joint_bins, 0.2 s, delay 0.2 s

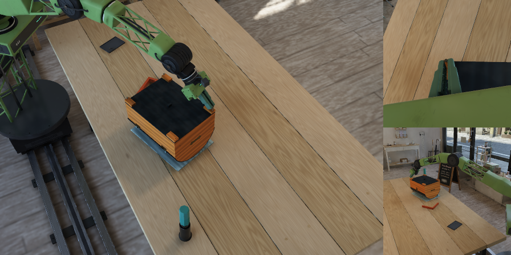R joints 16 64 44 3 33 -2, 1259 -339 217, 62 -16 -77, -26 -96 -1, 6. Torso joints 617. Base. Camera 1478 -1359 1368, -18 61 -77, 96 28 -1

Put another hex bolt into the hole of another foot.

128 128 129 128 127 128 0 128 128 128 128
